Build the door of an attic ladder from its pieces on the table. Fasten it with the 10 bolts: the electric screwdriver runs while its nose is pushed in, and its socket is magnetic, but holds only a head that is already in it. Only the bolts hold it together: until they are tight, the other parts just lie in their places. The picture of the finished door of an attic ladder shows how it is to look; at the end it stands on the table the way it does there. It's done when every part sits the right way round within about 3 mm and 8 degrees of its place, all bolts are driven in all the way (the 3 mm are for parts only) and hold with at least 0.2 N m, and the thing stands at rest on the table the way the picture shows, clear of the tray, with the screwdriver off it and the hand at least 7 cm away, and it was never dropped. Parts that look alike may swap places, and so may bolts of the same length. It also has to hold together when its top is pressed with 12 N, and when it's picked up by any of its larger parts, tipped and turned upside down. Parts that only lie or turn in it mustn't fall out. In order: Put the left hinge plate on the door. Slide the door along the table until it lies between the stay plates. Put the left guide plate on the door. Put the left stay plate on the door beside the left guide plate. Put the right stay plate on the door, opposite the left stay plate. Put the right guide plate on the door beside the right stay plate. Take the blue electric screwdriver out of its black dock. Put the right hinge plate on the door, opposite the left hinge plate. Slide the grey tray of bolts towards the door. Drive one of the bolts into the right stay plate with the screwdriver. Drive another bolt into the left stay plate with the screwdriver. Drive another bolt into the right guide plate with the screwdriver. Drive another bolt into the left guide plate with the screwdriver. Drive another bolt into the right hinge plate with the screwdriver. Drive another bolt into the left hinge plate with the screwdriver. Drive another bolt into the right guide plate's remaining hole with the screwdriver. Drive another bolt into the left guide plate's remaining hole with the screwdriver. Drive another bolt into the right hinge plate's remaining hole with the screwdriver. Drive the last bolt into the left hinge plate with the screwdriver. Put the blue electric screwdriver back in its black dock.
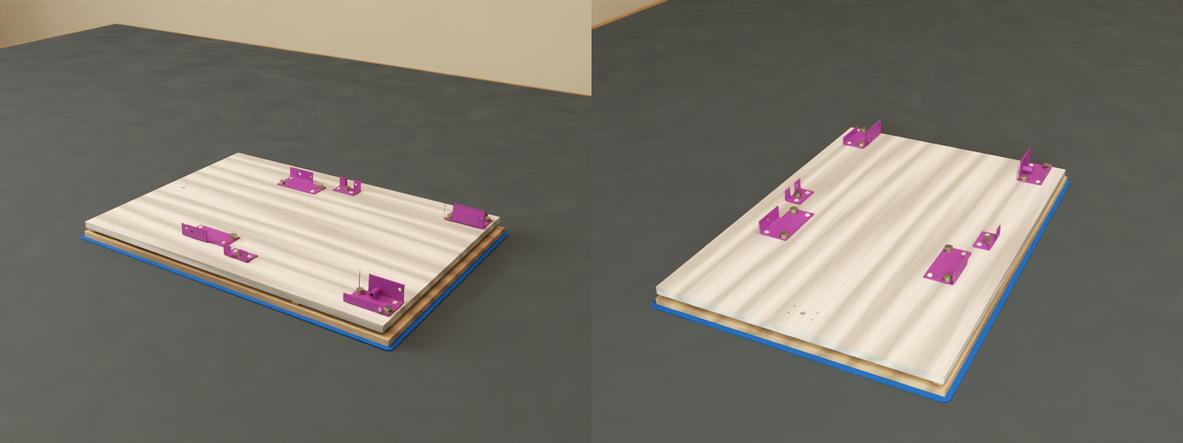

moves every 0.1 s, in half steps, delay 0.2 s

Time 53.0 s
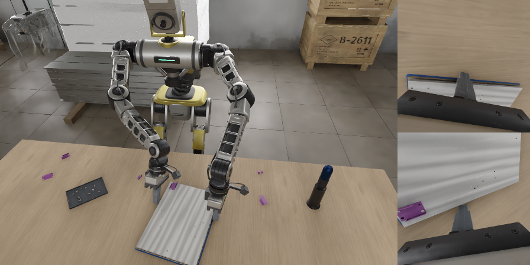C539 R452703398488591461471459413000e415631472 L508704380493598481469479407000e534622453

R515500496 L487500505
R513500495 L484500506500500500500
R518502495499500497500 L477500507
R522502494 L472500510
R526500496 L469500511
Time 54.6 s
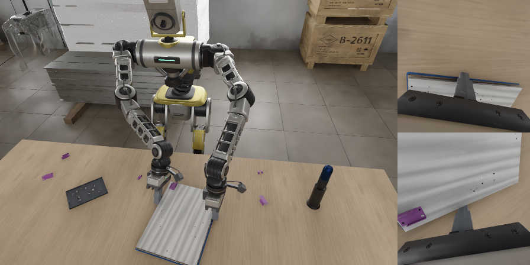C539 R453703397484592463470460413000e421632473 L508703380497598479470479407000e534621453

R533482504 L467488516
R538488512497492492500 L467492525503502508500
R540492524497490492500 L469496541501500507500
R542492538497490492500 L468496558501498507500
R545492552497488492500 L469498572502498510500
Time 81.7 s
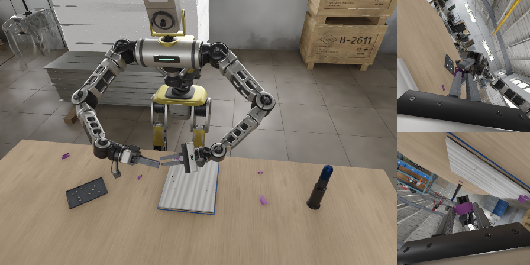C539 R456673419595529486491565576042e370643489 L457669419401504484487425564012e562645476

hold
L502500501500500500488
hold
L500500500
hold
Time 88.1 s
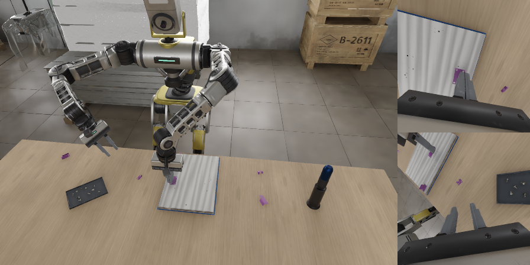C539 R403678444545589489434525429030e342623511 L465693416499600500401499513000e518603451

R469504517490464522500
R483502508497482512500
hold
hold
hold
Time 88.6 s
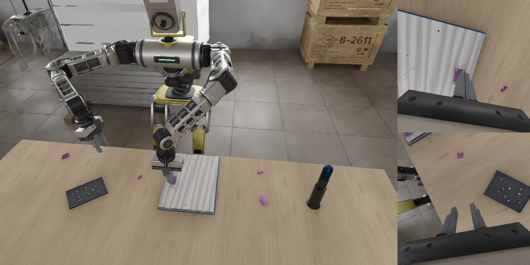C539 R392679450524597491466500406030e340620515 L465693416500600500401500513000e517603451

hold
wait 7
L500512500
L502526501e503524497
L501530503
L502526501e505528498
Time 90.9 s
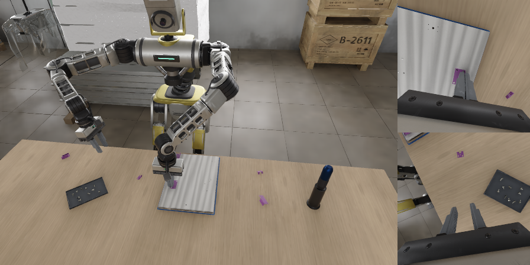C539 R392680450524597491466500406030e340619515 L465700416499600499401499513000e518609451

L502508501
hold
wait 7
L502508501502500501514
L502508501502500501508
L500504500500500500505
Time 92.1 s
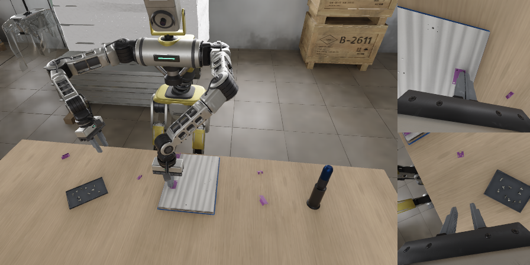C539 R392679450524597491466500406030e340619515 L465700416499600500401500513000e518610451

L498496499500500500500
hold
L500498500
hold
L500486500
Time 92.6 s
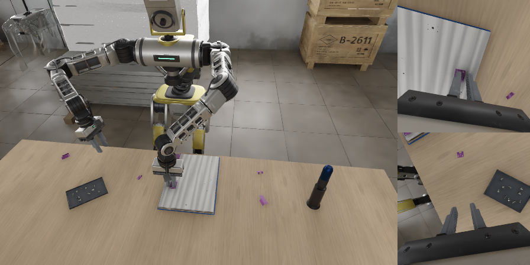C539 R392679450524597491466500406030e340619515 L465700416500600500401500513013e518610451

L502466501
L517454507499514502500
L542456518499536506507
L567460527497562512500
L580464533495586515504
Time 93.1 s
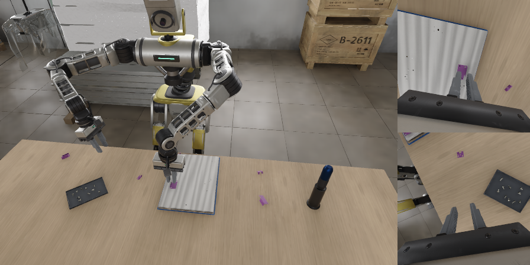C539 R392679450524597491466500406030e340619515 L467693417499600500402499521014e521606451

L587466536492600518500
L589470537488604519506
L586472538484600517500e613498562
L579474534483592514500
L564478528485576513500
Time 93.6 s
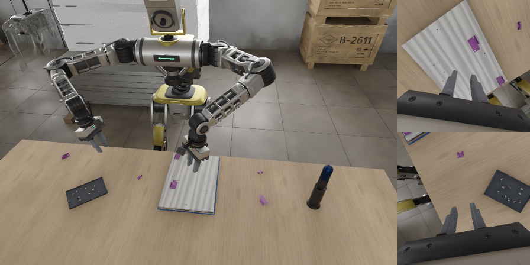C539 R392679450524597491466500406030e340619515 L489684426483599499449492586030e552601460

L547486518490554509500
L526494509494532504500
hold
hold
L500500500500500500500
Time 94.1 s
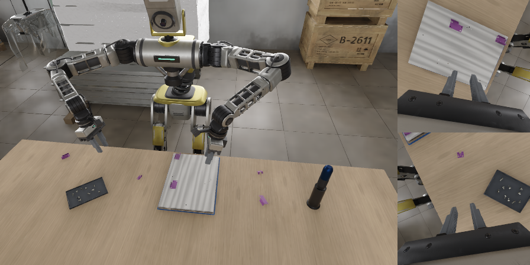C539 R392679450524597491466500406030e340620515 L502680431474597500499500600030e570603473

hold
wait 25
B499500500
B492500500
B480500500
B466500501
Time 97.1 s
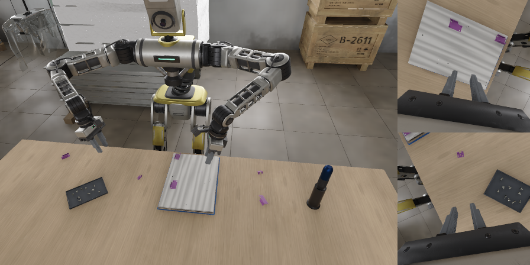C539 R392679450524597491466500406030e340620515 L502680432474597500499500600030e570603473

B455500501
B446500500
B440500500
B436500500
B435500501
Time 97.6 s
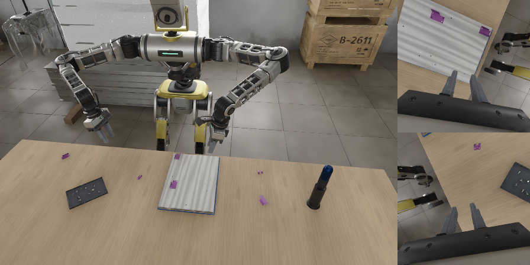C539 R395680468524597492466500406030e343620533 L506680450474597500499500600030e573603492

B436500500
B441500500
B448500500
B457500501
B467500501
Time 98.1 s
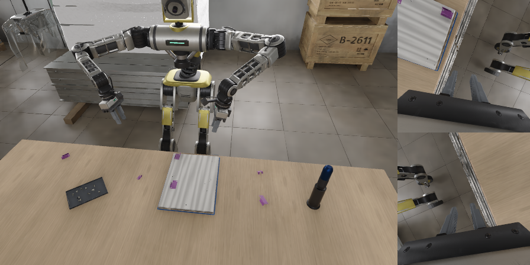C539 R401679502524597491466500406030e349620567 L511680483474597500499500600030e579603525

B480500500
B493500500
R502502494 L501502498 B501500505
R508502491500496500500 L510502502500498500500 B505500514
R519500486500494500500 L523500508500494500500 B507500525
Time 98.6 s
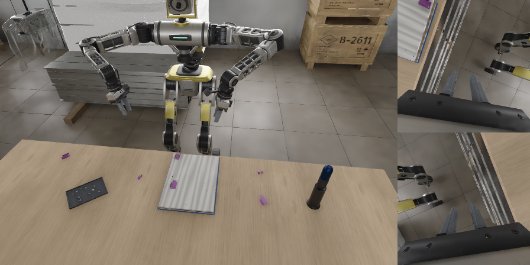C539 R404679517524597491466500406030e351620582 L514680499474597499499500600030e582603540

R527500483500492500500 L532500512500492500500 B509500534
R532500481500492500500 L533502514502492501500 B511501543
R531500483500492500500 L530502515500492500500 B514501551
R531500485500492500500 L530500515500492500500 B516501558
R527500488500492500500 L526500516500492500500 B518501565
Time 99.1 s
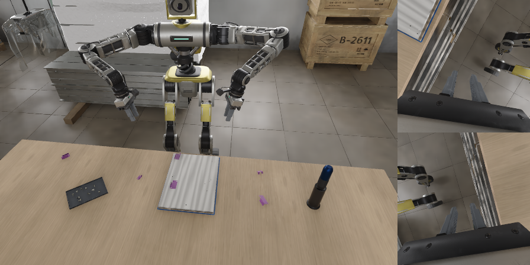C539 R418680503526597495481500402030e358621560 L530680501474597496484500599030e592604552

R526500490500494500500 L521500516500492500500 B520501571
R526500491500494500500 L520500515500494500500 B521501575
R519500495500494500500 L516500513502496501500 B522502579
R516500498 L512500512500496500500 B523502581
R513500499500498500500 L509500510 B523502583
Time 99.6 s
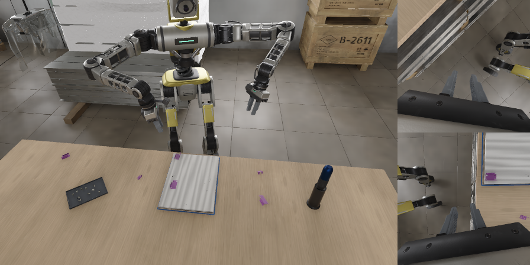C539 R454680480526597503512500401030e380622518 L561680513477597488454500589030e606605581

R509500500500498500500 L506500507500498500500 B523502583
L500500504 B523502582
B522501579
R494500498 L498500495 B521501576
R488500497500502500500 L496500489500502500500 B520501571
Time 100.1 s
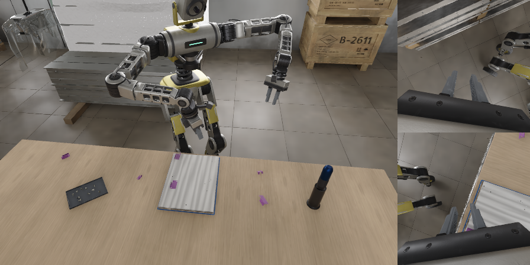C539 R499679468523597512544500410030e416622480 L589680534482596481428500569030e609606613

R486500498500504500500 L495500487500504500500 B518501566
R484500497500504500500 L495500482502506501500 B516501560
R481500494498506499500 L495500481500506500500e508488473 B515501552
R476500490498506499500 L495500476500506500500 B513501544
R472502488500508500500 L495500472501506498500 B510500535
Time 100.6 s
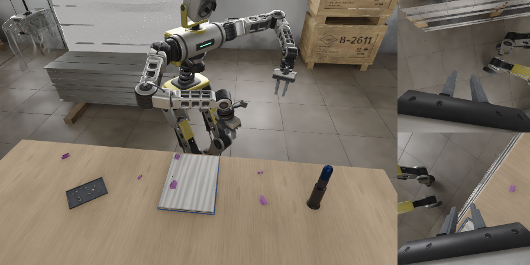C539 R532679467520597517564501423030e449622459 L604680552486596478414500551030e605605633

R468500488500508500500 L494500469500508500500 B507500526
R467498486500508500500 L494498465500508500500 B504500516
R468498484500508500500 L493498462500508500500
R466500483500510500500 L493500462500508500500 B502500496
R463500484500510500500 L492500464500510500500 B504500486
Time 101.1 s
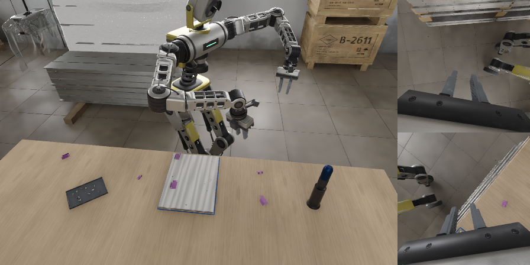C539 R541680467519597517567500426030e459621452 L609680555488597477411500546030e605603635

R463502484502508501500 L493500462500510500500 B506500477
R464502487502508501500 L491500461500510500500 B509500467
R465500489500510500500 L489500465500508500500 B512500458
R467500490500508500500 L488500467500508500500 B514499450
R467500490500508500500 L488500467498508499500 B516499443
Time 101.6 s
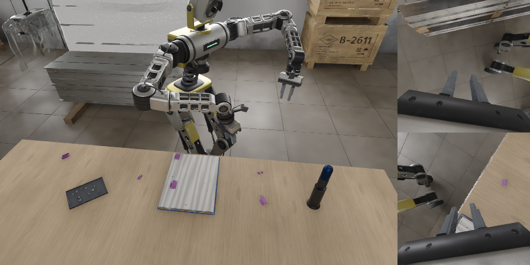C539 R526680459521597515556500417030e443619455 L607680536484597479419500559030e613603616

R467500495500508500500 L485500469498508499500 B518499436
R471500496500508500500 L487500475500506500500 B519499430
R475500498500506500500 L487500479500506500500 B521498425
R478500501500504500500 L486500481500506500500 B522498421
R482502501500504500500 L489500484500504500500 B522498418
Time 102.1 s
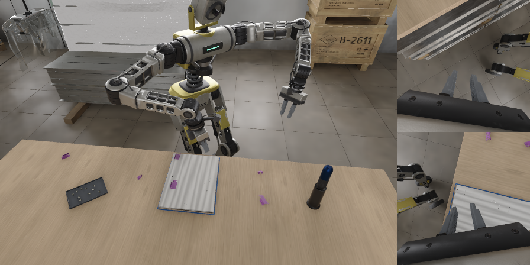C539 R497679447525597507529500404030e416618466 L597680498479596484439500579030e623603573

R488500503 L491500490500504500500 B522499417
R492500503500502500500 L493498495 B523499417
R497500501 B523498418
B522498420
R503500499 L503500503498498499500 B521498423
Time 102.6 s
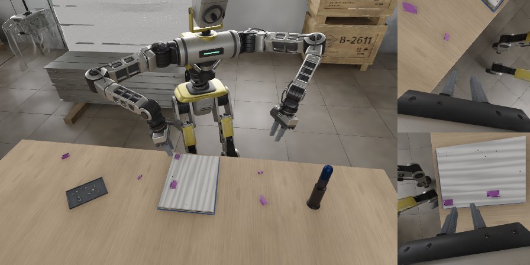C539 R462679443526597499496500400030e391617487 L573680458475596492470500595030e622603521

R508498497500498500500 L508500506e504492506 B519499428
R512500492500496500500 L515500506500496500500 B518499434
R516500489500494500500 L517498507500496500500 B516499440
R518500488500494500500 L522500510500494500500 B515499447
R522498485500494500500 L524500510500494500500 B513500455
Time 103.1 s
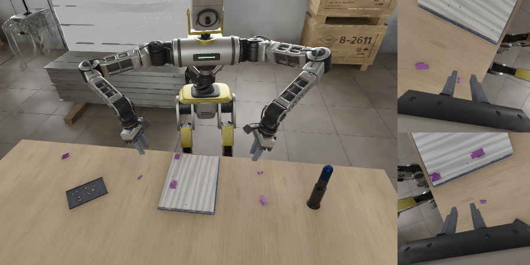C539 R435679446525597492470500405030e379617508 L546680432474597499495500600030e609602480

R522500484500494500500 L526500509500494500500 B510500464
R526500481500492500500 L531500509500492500500 B507500473
R527500479500492500500e513498466 L533500510500490500500 B504500483
R529500478500492500500 L535500511500492500500 B502500492
R528500480500492500500 L535500511500492500500
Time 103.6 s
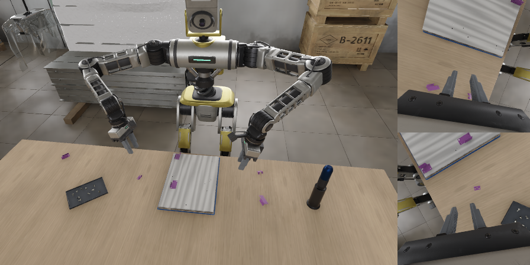C539 R425680447524597490461500408030e376619515 L534680423474597501505500600030e603602462

R522500484500492500500 L529500508500492500500
R515498487 L517500505
R508500492 L509500504
hold
hold
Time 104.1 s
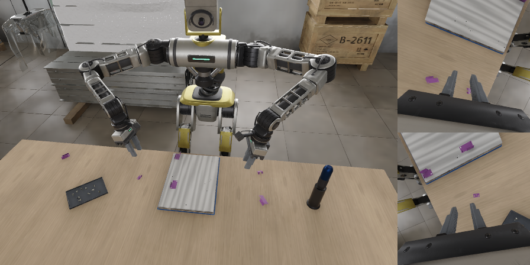C539 R430679443525597491466500406030e378619508 L540680424474597500499500600030e608602465

hold
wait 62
L500500500500498500500
R491504500498486504500 L505504509505482498500
R478510499494466508504 L514510519511460494505
R464518497490444513500 L521516531516434489500
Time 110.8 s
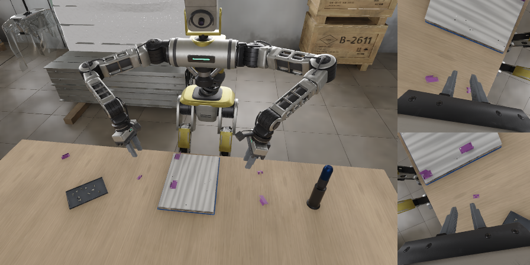C539 R430680443525597491466500406030e378619508 L540680424474597500499500600030e608602466

R453522497488426519500 L525520542519412486504
R449524497489414521500 L529522548520398485500
R447526497491408520506 L532524551518392484503e518514519
R443528497496404520500 L533526549513390484500
R441526496496404520500 L530526546511390485500
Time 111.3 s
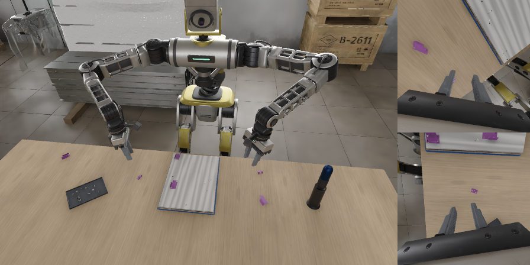C539 R420684442516599494520491402034e378620508 L546684433484599500439490579039e611602469

R445526496499410517500 L529524543508394486500
R451524498500420515500 L527522542506402485504
R463524499502446510500 L522524536502430490500
R473524501500476504500 L517526527501464494500
R487518501 L509518515501488498500
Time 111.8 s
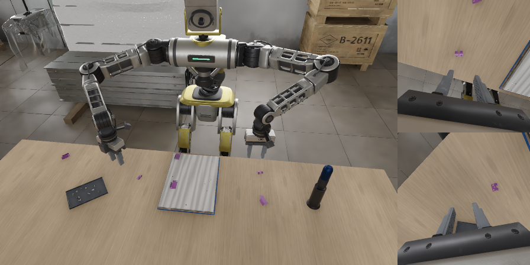C539 R406691441502600499586498449040e379621507 L554690445497600500400497494046e615606473

R494508499500498500500 L502508505
L500502500500500500500
hold
hold
hold
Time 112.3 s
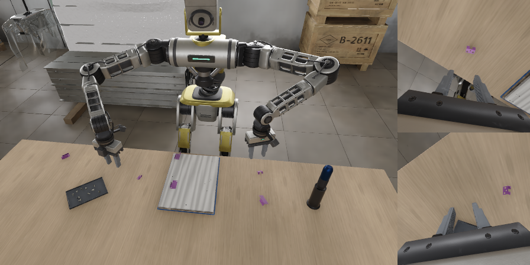C539 R402695442500600500591500459040e379622507 L556694449500600500402500478046e616608474

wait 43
R504500500500500500497 L502500496
R523502493 L504504482
R545504482500502500493 L504510465500500500494
R569504471e525504452 L506516452
R588504464499504502494 L505520448500500500490
R594504460 L503528462
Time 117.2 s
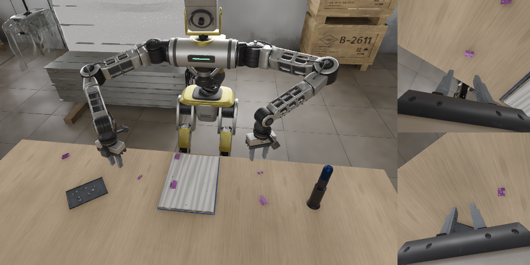C539 R407695440500600500591500459030e380622504 L557695445500600500402500478044e615608473

R588508462500502500490 L503536484
R563522475 L503534497
R536536487 L500524500
R513538495 L497512501
R503530497
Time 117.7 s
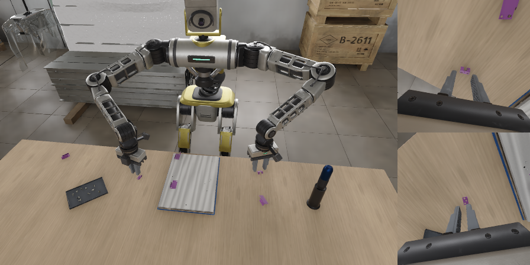C539 R429698430499600500590501457014e391626489 L558703437500600500402500478034e611611469

R500516500
L502500501
hold
L500500500500500500465
hold
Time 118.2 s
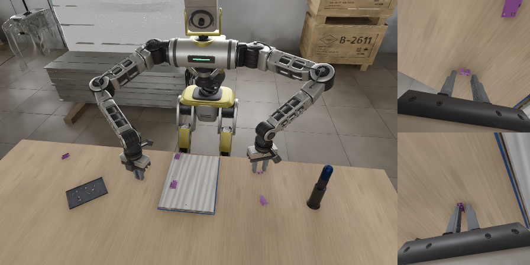C539 R430704430500600500590500457014e393629488 L558704437500600500402500478034e611612468

hold
hold
R500500500500502500486
hold
R500500500500500500500
hold
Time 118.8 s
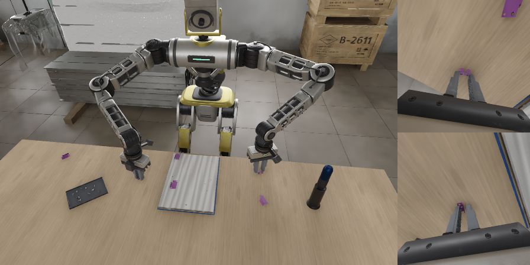C539 R430704430500600500590500456012e393629488 L558704437500600500402500478021e611612468

hold
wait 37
R500486500
R500464500
R505442498500504500500
R513430499500510500500
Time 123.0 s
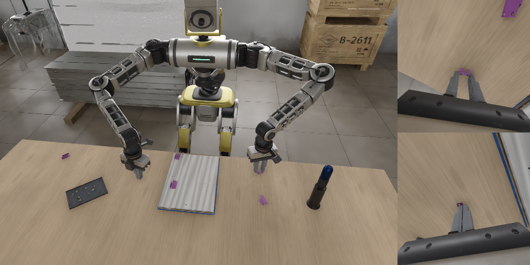C539 R430702430500600500590500456000e393628488 L558704437500600500402500478021e611612468

R526442500500538500500
R537470501500576500500
R543494501503600499500
R545500502501608498500
R543502501500608500500
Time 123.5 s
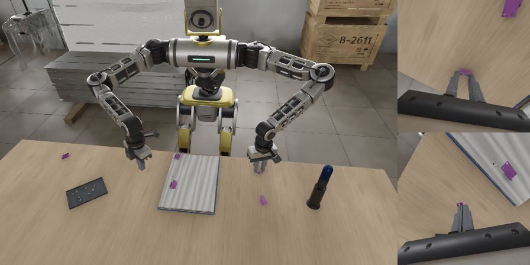C539 R437689430500600500567500426000e393623487 L558704437500600500402500478021e611612468

R541500501500608500500
R542500499500610500500
R542500499500610500500
R542500499500608500500e525506483
R541500501500608500500
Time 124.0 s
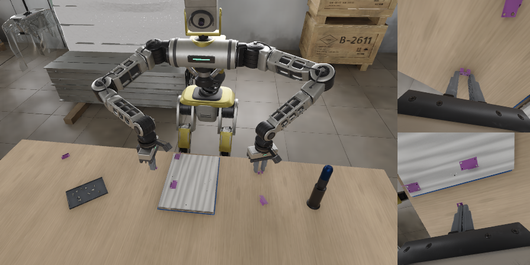C539 R448689430500600500474500403000e398627482 L558704437500600500402500478021e611612468

R543500501500608500500
R544500499501610498500
R542502499500606500500
R539504500502598501500
R533512499500572500500
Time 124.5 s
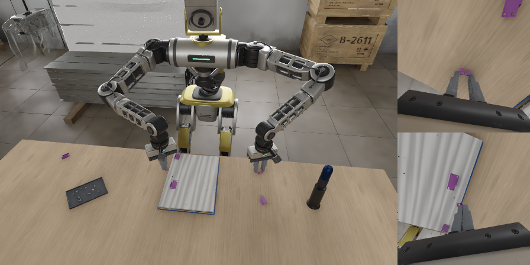C539 R459689429501600500405500469000e405630478 L558704437500600500402500478021e611612468

R526524500500538500500
R515524500
R506512501500502500500
hold
hold
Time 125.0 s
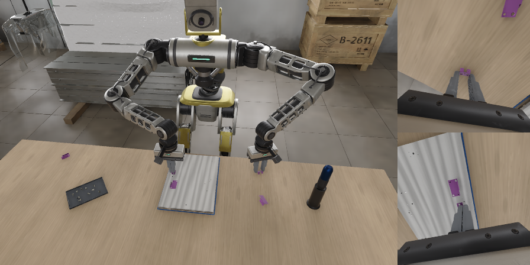C539 R466693429500600500401500512000e411634476 L558704437500600500402500478021e611612468

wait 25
R500502500
R497512501500502500500
R493524501
R490528502500502500500
R491524500497502501500
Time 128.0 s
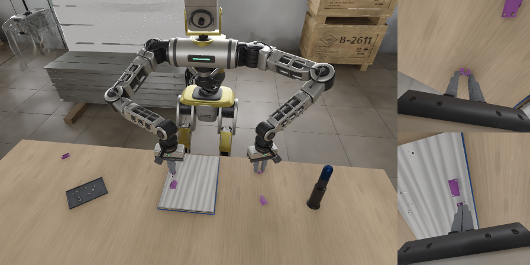C539 R466694430500600500401500512000e411635476 L558704437500600500402500478021e611612468

R496516500
R499510502
hold
R500502504
hold
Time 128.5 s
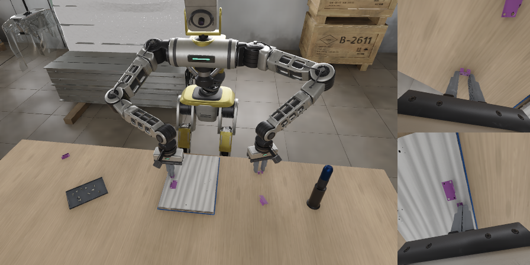C539 R464700430500600499401500513000e411637477 L558704437500600500402500478021e611612468

R502504505
hold
R500506504
R501508503
R500508500
hold
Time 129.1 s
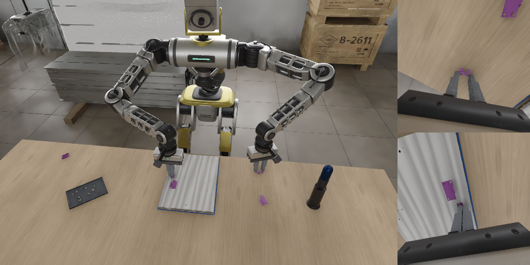C539 R464700430500600498401500514000e410637478 L558704437500600500402500478021e611612468

hold
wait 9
R501504503
R501498503
R502496501
R503496499
